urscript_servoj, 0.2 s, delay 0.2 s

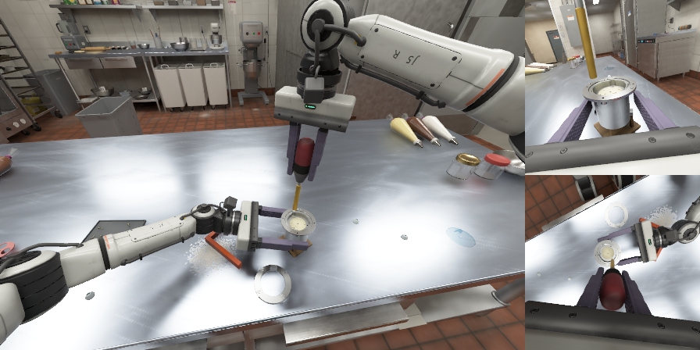R joints 103 20 -81 76 -82 104 -96, 514 -86 242, 3 2 -100, 42 90 3, 36. L joints 57 25 -83 72 -23 41 -102, 497 -102 57, 0 -99 -17, -100 0 0, 85. Torso joints 282. Base. Head 0 37. Camera 157 0 504, 79 0 -61, 0 -100 0
servoj([1.8024, 0.3443, -1.4194, 1.3343, -1.4278, 1.8101, -1.6802]) # right
rq_move(184) # right
servoj([0.9973, 0.4412, -1.4440, 1.2587, -0.4101, 0.7147, -1.7848]) # left
rq_move(85) # left
set_torso([0.282])
set_base([0.000, 0.000, 0.0000])
set_head([0.0000, 0.6525])

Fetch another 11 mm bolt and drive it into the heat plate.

servoj([1.8743, 0.1900, -1.4574, 1.2073, -1.3579, 1.8256, -1.6140]) # right
rq_move(204) # right
servoj([1.0223, 0.5117, -1.4624, 1.3020, -0.3757, 0.7378, -1.7901]) # left
rq_move(84) # left
set_torso([0.279])
set_base([0.000, 0.000, 0.0002])
